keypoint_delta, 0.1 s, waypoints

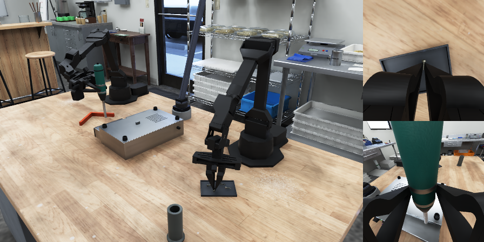R -337 355 1109, 85 33 -41, -44 2 -90, 37. L 97 570 737, -4 99 -14, -95 0 31, 2. Camera 587, -1 41 91, 100 2 0

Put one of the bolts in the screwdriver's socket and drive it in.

R526471500495500492504499510 L490479494504499498495499501
